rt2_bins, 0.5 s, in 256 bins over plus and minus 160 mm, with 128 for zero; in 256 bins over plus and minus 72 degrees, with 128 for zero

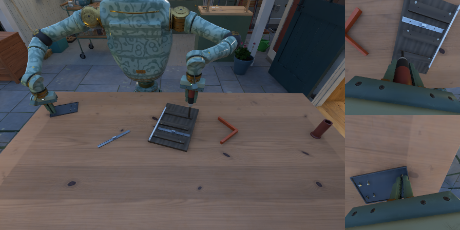R 395 -497 15, 0 0 -100, 35 -94 0, 6. L 442 297 152, 0 -1 -100, -27 -96 0, 32. Base. Camera 1119 200 690, -72 0 -69, 0 100 1

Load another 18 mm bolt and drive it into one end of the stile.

0 128 128 128 128 128 128 236 127 128 127 128 128 128 205 128 128 128
